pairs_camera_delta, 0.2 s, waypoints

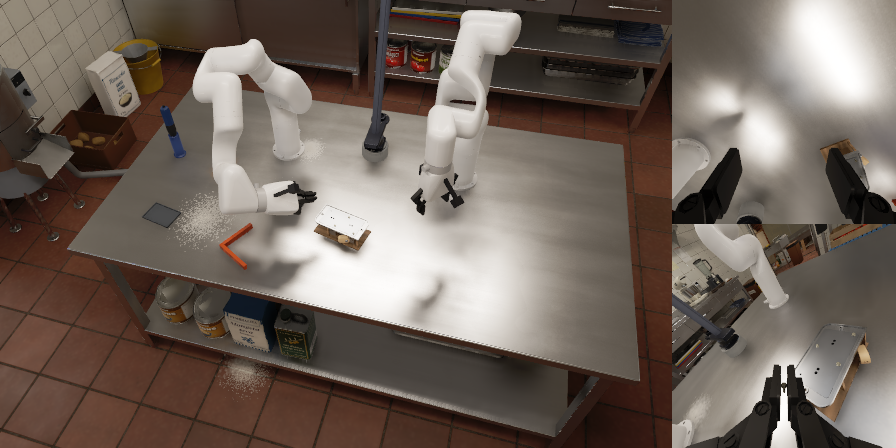R -88 -86 1718, 90 -8 43, 19 96 -22, 6. L 288 -64 1605, 4 65 75, -83 44 -33, 84. Camera 2156, -4 -65 -76

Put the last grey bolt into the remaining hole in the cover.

R: position x=+29 y=+4 z=+24 rotation rx=-12.7 ry=+5.4 rz=-7.9 grip=-6 | L: position x=+0 y=+0 z=+0
